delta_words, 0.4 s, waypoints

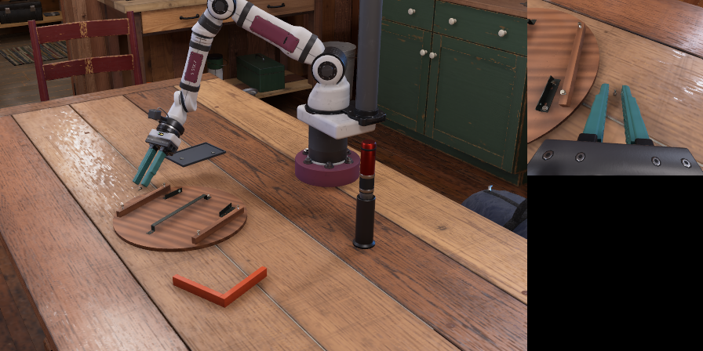R -322 725 1574, -43 65 -62, -80 4 60, 19. Camera 1509, -1 41 91, 100 2 0

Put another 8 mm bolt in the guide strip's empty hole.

R down 2 tipnear 13 cw 1 tipleft 12
